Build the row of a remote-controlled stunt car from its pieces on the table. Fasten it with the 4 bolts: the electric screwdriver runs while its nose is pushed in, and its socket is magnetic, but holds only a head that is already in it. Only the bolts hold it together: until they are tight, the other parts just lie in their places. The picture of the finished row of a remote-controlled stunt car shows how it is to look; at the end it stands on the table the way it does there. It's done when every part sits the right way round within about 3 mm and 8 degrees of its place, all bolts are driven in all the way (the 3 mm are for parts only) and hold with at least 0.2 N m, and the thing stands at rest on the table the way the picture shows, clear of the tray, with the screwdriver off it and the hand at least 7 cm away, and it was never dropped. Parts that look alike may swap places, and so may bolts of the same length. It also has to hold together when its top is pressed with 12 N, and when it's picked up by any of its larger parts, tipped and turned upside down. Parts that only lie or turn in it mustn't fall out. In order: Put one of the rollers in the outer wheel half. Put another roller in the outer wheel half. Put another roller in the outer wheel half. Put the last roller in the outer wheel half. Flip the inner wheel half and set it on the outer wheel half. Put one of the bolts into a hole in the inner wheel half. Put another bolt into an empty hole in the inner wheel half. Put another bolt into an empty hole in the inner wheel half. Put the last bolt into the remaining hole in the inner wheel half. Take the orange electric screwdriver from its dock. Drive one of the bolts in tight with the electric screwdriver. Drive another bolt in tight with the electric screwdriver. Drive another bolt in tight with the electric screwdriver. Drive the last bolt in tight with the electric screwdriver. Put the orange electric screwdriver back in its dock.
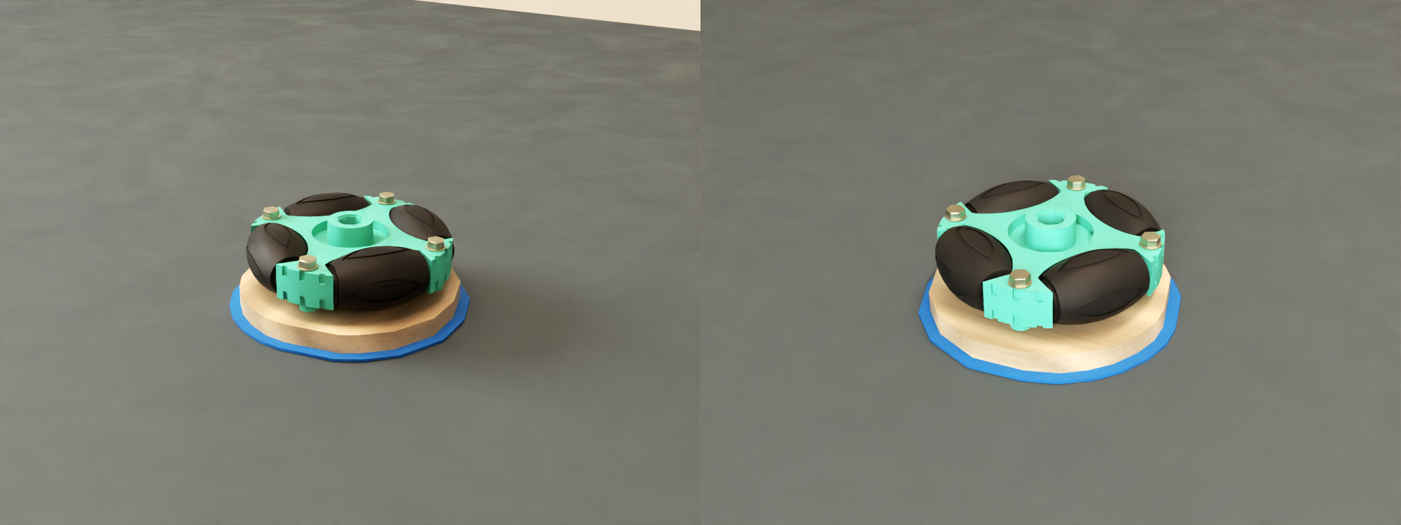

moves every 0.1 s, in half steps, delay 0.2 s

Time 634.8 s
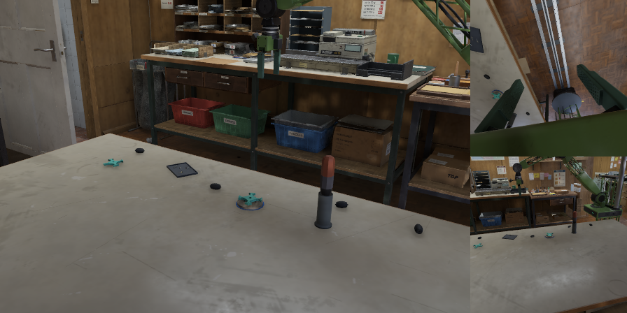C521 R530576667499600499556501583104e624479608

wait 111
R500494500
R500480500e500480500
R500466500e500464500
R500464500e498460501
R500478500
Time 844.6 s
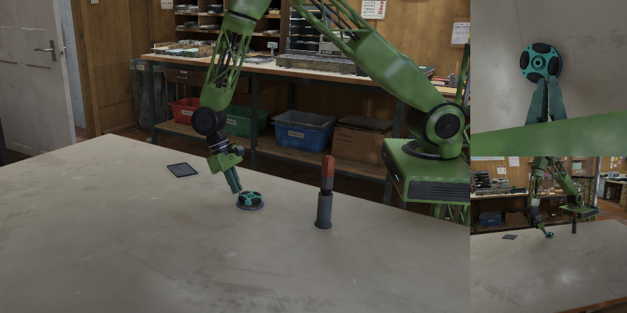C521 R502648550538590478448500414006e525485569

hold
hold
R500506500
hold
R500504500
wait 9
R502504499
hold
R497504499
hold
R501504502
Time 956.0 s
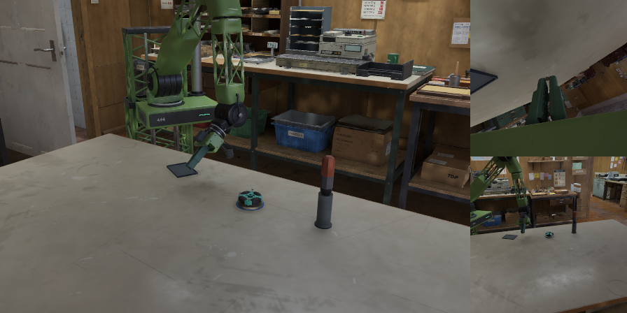C521 R460637575443565449535463414006e484484632

R536502482476544465500
R536502482474546466500
R534502483476548468500
R533502484476548468500
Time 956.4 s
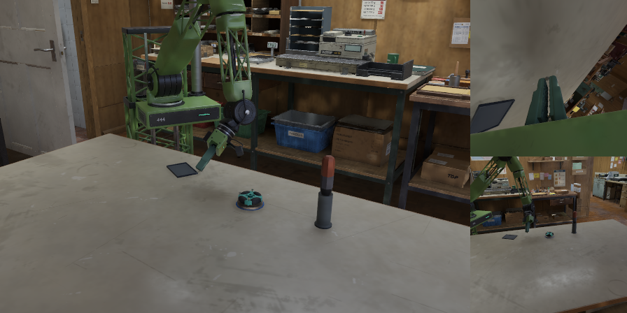C521 R468638571445571456492443418006e485485633

R532502483475548471500
R532502483476550473500
R533502484476550473500
R533500484476550473500
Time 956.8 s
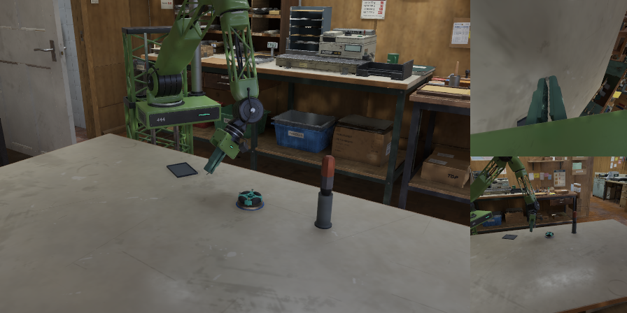C521 R475639568447576462450436442006e486486632

R533500482477552474500
R533500482478554476500
R533502482478554476500
R534502483477552479500
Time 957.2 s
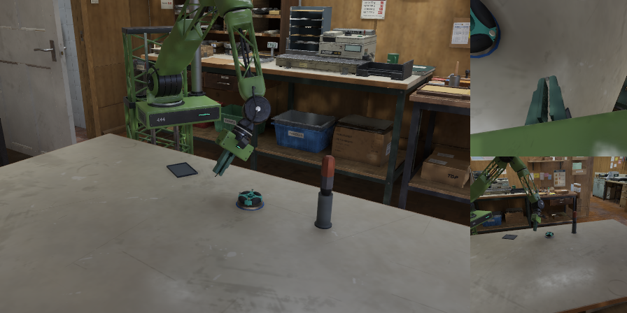C521 R483639565448580469421442480006e488488631

R532502483478554480500
R533500482478556480500
R533500482479556482500
R535500481479554485500
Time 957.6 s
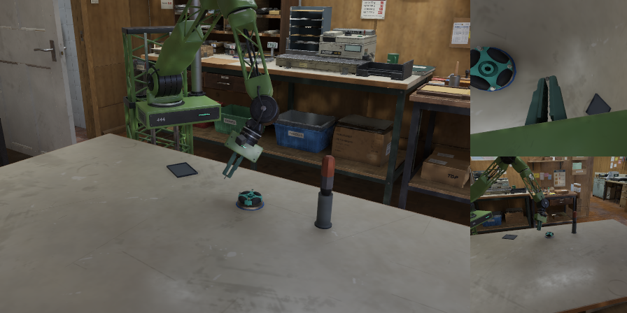C521 R491639561450584477414455524006e489491630

R535502481479556485500
R535502481479558485500
R535500481480558487500
R537500480481556488500
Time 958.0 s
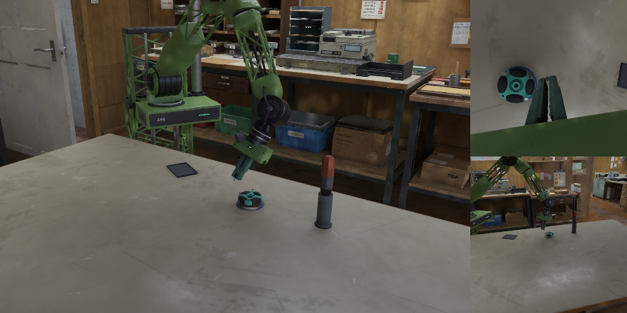C521 R499639557452587485429473565006e492495627

R538500479480558491500
R539502476481558493500
R539502476481558493500
R532504480484550493500
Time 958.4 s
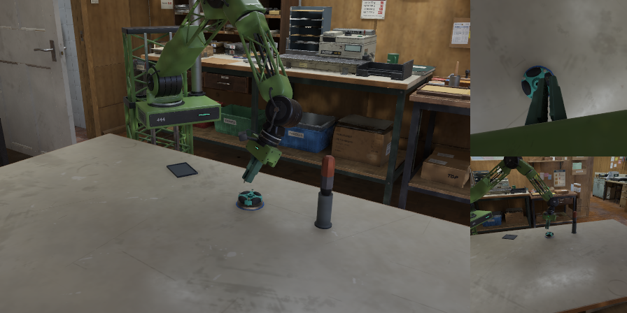C521 R508640552454589493464489593006e494501624

R525504484488536496500
R519502488493524497500
R515502493496514498500
R511506495
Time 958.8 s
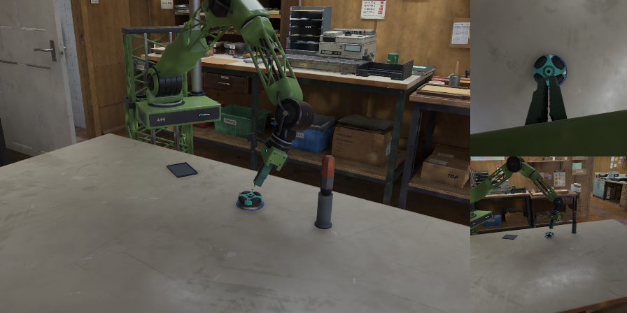C521 R515640548457590499497500600006e496506621

R508506497
hold
hold
hold
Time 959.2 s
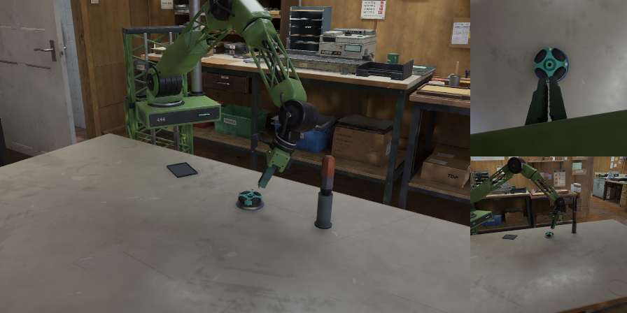C521 R517641547457590500501501600006e497508621

hold
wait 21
R502504499
R504510500
R504516500500502500500
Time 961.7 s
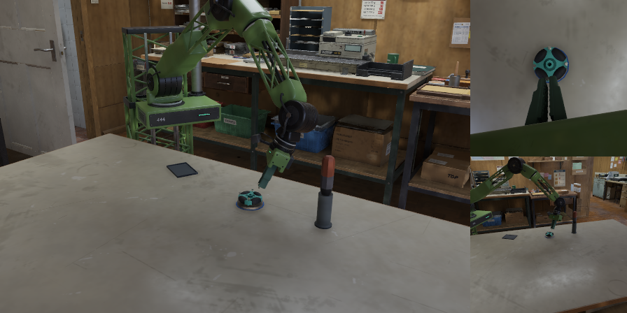C521 R517641547457590500501501600006e497508621

R506520499
R506520499
R504518500
R501512502
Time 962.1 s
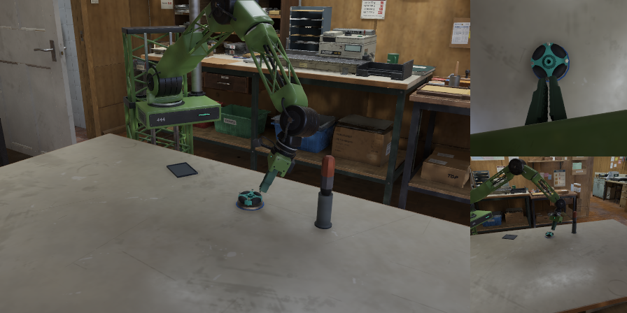C521 R518645547457590500502501600006e498511619

R500510500
hold
hold
R500500500
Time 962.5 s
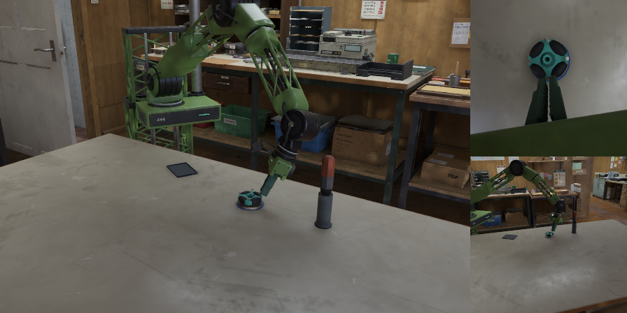C521 R518648547457590500502501600006e499512619

hold
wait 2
R500502500
R500504500
R501506502
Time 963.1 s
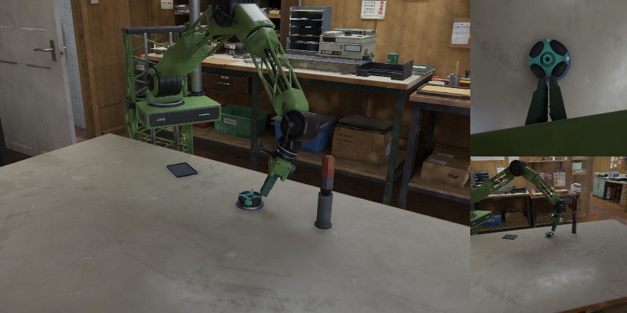C521 R518648547457590500502501600006e499512619

R501506502
R500506500
R500504500
R500504500
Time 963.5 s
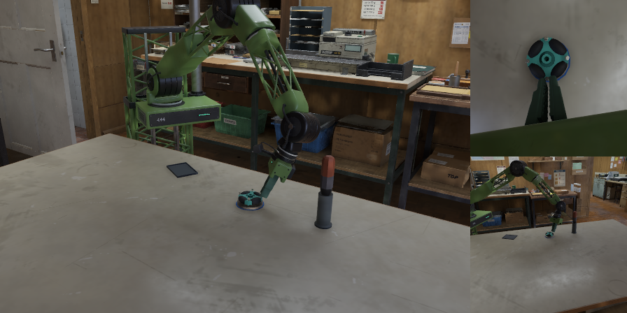C521 R518649547457590500502501600006e499513618

R500506500
R500506500
R500506500
hold
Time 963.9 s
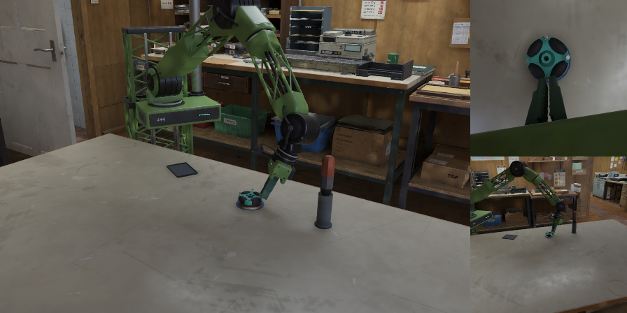C521 R518650547457590500502501600006e500514618

hold
R500504500500500500500
hold
hold
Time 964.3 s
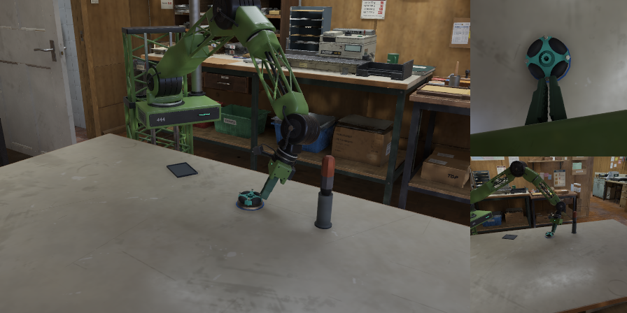C521 R518650547457590500502501600006e500514618

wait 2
R500504500500500500514
R500504500500500500506
R500502500
hold
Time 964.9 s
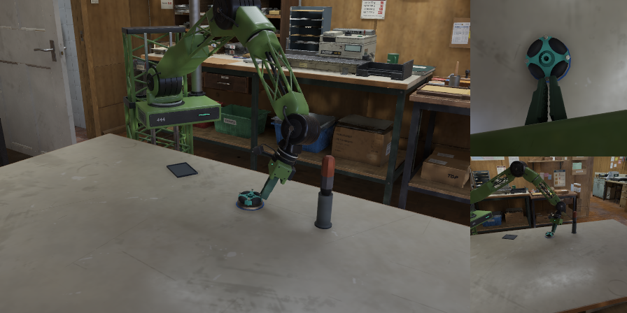C521 R518650547456590500502501600012e500514618

hold
hold
hold
hold
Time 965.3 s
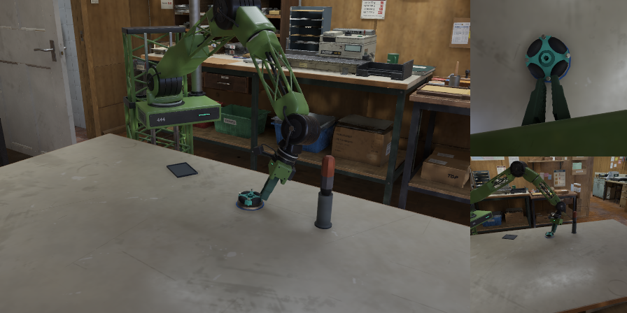C521 R518650547457590500502501600012e500514618

hold
hold
hold
hold
